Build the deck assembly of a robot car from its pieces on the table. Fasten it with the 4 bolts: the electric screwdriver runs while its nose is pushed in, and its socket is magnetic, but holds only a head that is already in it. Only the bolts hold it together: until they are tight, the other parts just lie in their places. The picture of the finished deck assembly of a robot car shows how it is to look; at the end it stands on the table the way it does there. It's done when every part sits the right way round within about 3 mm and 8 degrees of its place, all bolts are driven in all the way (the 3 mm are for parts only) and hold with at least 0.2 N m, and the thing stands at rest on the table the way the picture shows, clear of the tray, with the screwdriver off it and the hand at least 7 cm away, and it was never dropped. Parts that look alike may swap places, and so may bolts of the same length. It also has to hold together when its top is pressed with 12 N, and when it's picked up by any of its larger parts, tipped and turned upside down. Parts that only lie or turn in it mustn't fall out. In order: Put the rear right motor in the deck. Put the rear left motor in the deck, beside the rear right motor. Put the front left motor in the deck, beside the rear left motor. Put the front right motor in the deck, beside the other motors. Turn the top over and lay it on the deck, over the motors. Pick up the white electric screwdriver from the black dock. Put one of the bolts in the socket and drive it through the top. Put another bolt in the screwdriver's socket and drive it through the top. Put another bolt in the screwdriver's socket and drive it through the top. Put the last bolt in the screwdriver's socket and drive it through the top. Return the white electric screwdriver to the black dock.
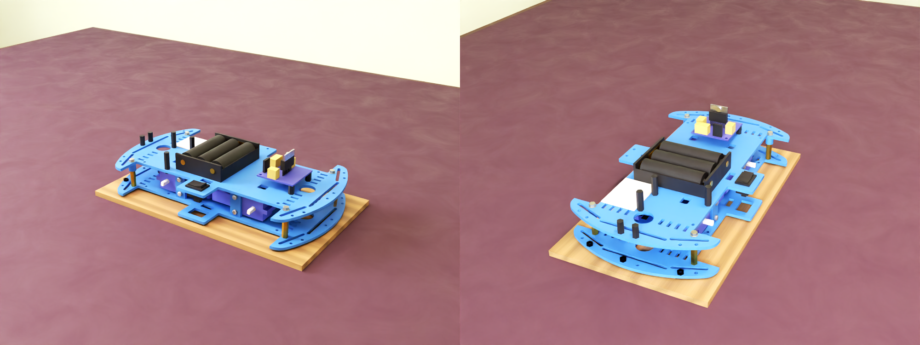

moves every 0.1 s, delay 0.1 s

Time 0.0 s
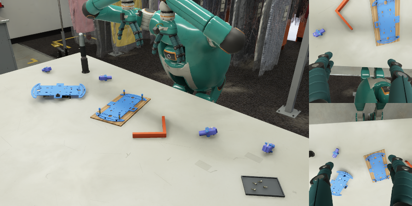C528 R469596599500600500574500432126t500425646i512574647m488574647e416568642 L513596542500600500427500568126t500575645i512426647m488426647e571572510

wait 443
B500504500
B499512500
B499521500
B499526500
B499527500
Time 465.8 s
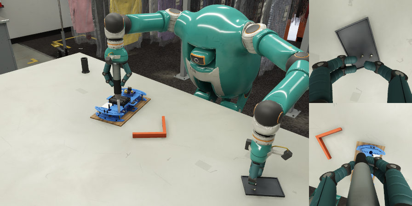C528 R463615515499600499402499522021t500481645i512519646m488518646e461576587 L577654421500600501453501412014t500516630i512485630m488485630e622585479

R500513500
R500515500
R499517500
R499517500
R499518500
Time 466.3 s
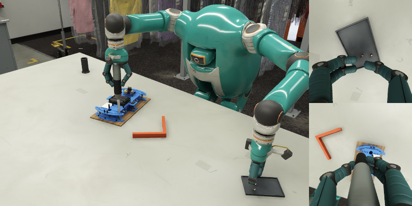C528 R463615515498600499402499522020t500481645i512520646m488518646e461576587 L577654422500600501453500412014t500516630i512485630m488485630e622585479

hold
hold
R499518500
R499519500
hold
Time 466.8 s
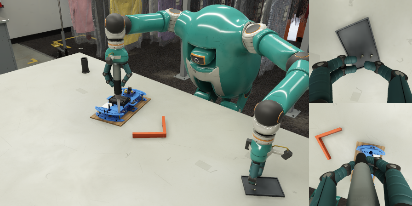C528 R464616515498600499402499522020t500481645i512520646m488518646e461576587 L577654422500600501453501412014t500516630i512485630m488485630e622585479

hold
hold
hold
hold
hold
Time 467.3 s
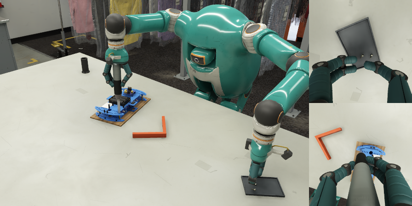C528 R464616515498600499402499522020t500481645i512520646m488518646e461576587 L577654422500600501453500412014t500516630i512485630m488485630e622585479

hold
R498519500
hold
hold
hold
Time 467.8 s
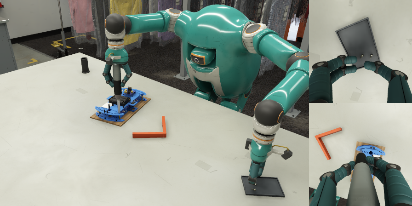C528 R463616515498600499402499521020t500481645i512520646m488518646e461576587 L577654422500600501453500412014t500516630i512485630m488485630e622585479

hold
hold
Re508544491
hold
R498519500
hold
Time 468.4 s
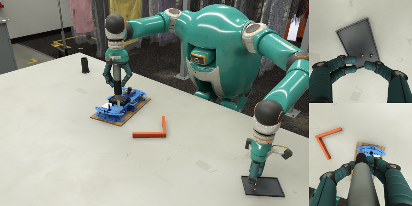C528 R463616515499600499402499522020t500481645i512520646m488518646e463584585 L577654421500600500453500412014t500516630i512485630m488485630e622585479

hold
hold
hold
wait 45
R498518500 L499502499
R498513500 L499506499
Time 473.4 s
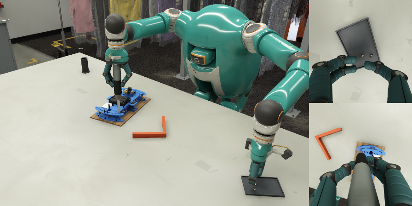C528 R464616515498600499402499522020t500481645i512520646m488518646e463585585 L577654422500600501453500412014t500516630i512485630m488485630e622585479

R498508500e498499503 L499510499
R499503500 L499512500
R499499500e498494502 L499511500
R500497500i500478491 L500510500
R500495500e499491502 L500508500
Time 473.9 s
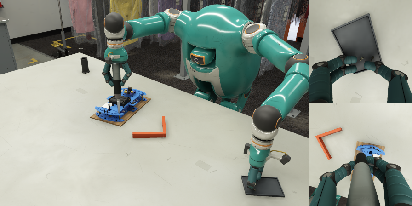C528 R463615515499600500402499522021t500481645i512520646m488518646e463582585 L577659422500600501453501412014t500516630i512485630m488485630e622587479

R500489500e499485502 L500504500
R500482501e500480502 Lt500497500i500503500m500503500
R500482501e501480502 Lt500495500i500505501m500504501
R500484499e501481501 L500502500i500505500m500504501
R500493500 Lt500496500i500505500m500505500
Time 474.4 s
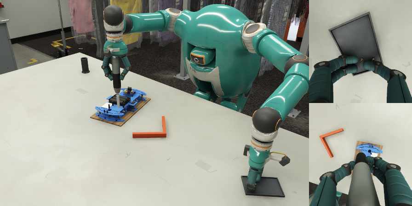C528 R463608515499600500402499522021t500481645i512520646m488518646e463574586 L577660421500600501453501412007t500512630i512488631m488488631e622587479

R500496500 L500502500t500497500i500505500m500504500
Lt500497500i500505500m500504501
Lt500496500i500504500m500505500
Lt500496500i500503500
Lt500498499i500502499m500502499
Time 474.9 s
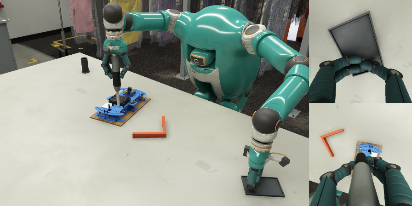C528 R463606515499600500402499522021t500481645i512520646m488518646e463572586 L577660421500600501453501412000t500507629i512495631m488494631e622588479

Lt500496497i500504498m500504498
L500501500t500495496i500506497m500505497
L500497500t500498498i500503499m500503499
L500492500t500499499m500501500
L501488500t500498499m500501500
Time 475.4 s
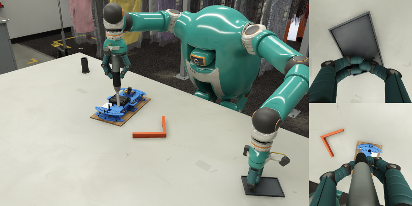C528 R463607515499600500402499522021t500481645i512520646m488518646e463572586 L577659421500600501453501412000t500506629i512497630m488497630e622588479

L500488501
L499493501
hold
hold
hold
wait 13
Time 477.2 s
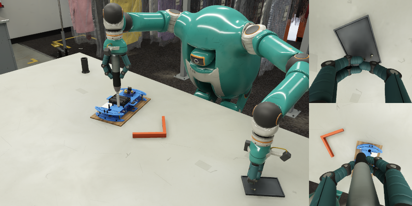C528 R463607515499600500402499522021t500481645i512520646m488518646e463572586 L577655422500600501453501412000t500506629i512497630m488497630e623586479

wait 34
R501499500 L500499500
R507498498499500496500 L500493502500502501500
R514497494498501492500e502496499 L498486507500505502500
R521497490497501488500 L493485518501515505500
R526496488496500485500 L487488528501526508500
R528496487496500484500 L486492530500527509500
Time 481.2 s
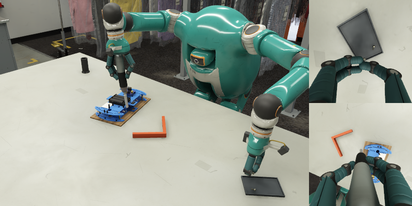C528 R472606511516599496404517522021t500481645i512520646m488518646e465573584 L573650429493600502435497424000t500506629i512497630m488497630e629583481

R527496487497501484500 L487493527499524509500
R526498488497501484500 L488493527499524509500
R526499487496500484500 L487492528499524509500
R526498487496500484500e505508495 L488492527498523509500
R527498487497501484500 L489493524497521508500
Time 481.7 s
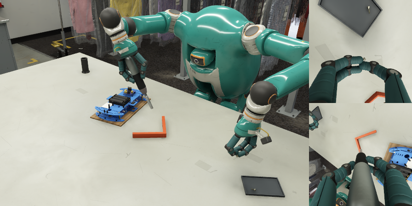C528 R487605504544589490414546521021t500481645i512520646m488518646e468577580 L566646444478598505410482461000t500506629i512497630m488497630e639579484

R526498487497501485500 L489493525496521508500
R526497487496500485500 L488493527496522509500
R526497487496500484500 L488492527495523510500
R527498487497501484500 L488492526495522510500
R529501487497501485500 L489493525494521509500
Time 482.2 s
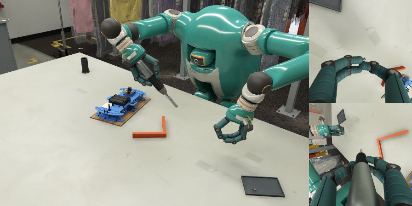C528 R502603496568572485431570519021t500481645i512520646m488518646e472584576 L559642458465593508406465502000t500506629i512497630m488497630e645575487

R529502487497500487500 L488493524494520509500
R524506490498500492500 L488493525493520510500
R517508495 L488493527491522511500
R509506498 L489493526491521510500
L488492525492519509500
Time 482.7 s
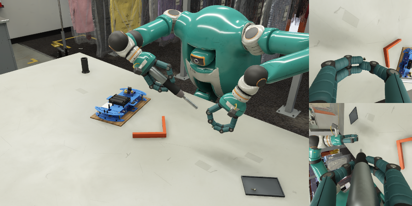C528 R514606492576562483440578517021t500481645i512520646m488519646e475590574 L552638472452587510423453542000t500506629i512497630m488497630e650572490

R500499500 L487492527490520511500
L486492531488522512500
L488492527489519510500
L492494519492514508500
L496497510
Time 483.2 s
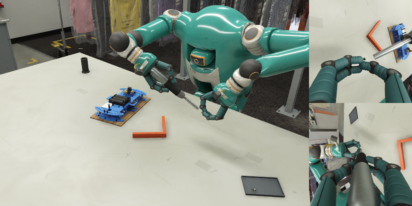C528 R514606492576562483440578517021t500481645i512520646m488519646e475590574 L546634485442580512450452572000t500506629i512497630m488497630e652571491

hold
L500500500500501500500t500497498m500502499
L500499500i500503499
Lt500496497i500503498m500503498
hold
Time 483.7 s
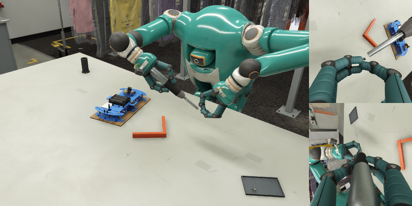C528 R514606492576562483440578517021t500481645i512520646m488519646e475590574 L545633486441579513454453575000t500506629i512497630m488497630e652570491

L500501500t500495497i500504498m500503498
Lm500504498
hold
hold
Lm500503499
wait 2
Li500503498
Lm500502498
L500499500
hold
Li500504498
Lm500503499
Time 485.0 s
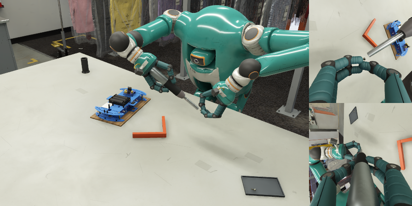C528 R514606492576562483440578517021t500481645i512520646m488519646e475590574 L545633486441579514454453575000t500505629i512497630m488498630e652571491

hold
hold
hold
hold
Li500503498
hold
hold
hold
hold
hold
Rt500526487
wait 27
L499500500
L497500499
L496499499
L496497500
L497497500
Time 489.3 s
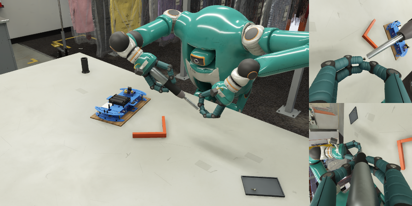C528 R514606492576562483440578517021t500481645i512520646m488518646e475590574 L544633486441579514454453575000t500505629i512497630m488498630e651571491

L497497501
hold
hold
R500499501499499500500 L500500501
R500499501497497500500 L499501501
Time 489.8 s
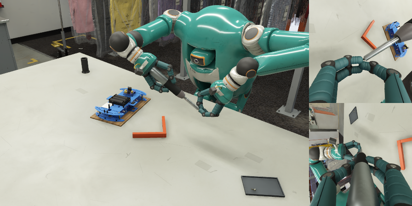C528 R514606492576562483440578516021t500481645i512520646m488518646e475590574 L543632486441579514454453575000t500505629i512497630m488498630e650572490

R499499501493494501500 L499500500
R500500500489492502500
R500500501485488503500
R500500501482485504500 L501499501
R500500501478482505500 L500499501
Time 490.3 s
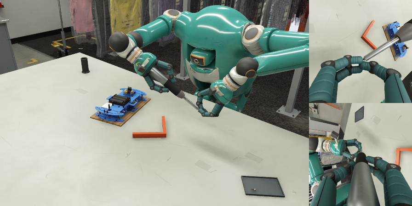C528 R514607492577562483436577492021t500481645i512520646m488519646e475591574 L543632486441579514454453575000t500505629i512497630m488498630e650572490

R500500501473478506500e498500501
R499500501470476507500 Le499497500
R499500500468475507500
R500500500468474507500 L499499500
R500502500469475507500
